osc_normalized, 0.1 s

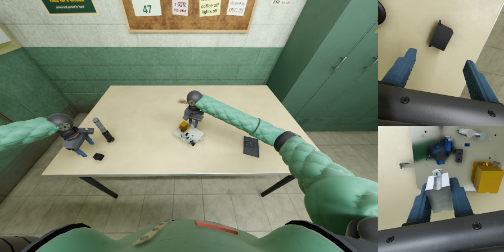R 705 -34 112, -1 0 -100, 39 92 0, 27. L 530 568 109, 0 0 -100, -100 0 0, 70. Base. Head -1 47. Camera 141 4 724, 67 -1 -74, -1 -100 0

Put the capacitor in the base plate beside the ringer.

[0.033, 0.126, -0.007, 0.005, -0.003, -0.071, 0.69, 0.000, 0.000, 0.000, 0.000, 0.000, 0.000, -0.27, 0.000, 0.000, 0.000, 0.000, 0.000]
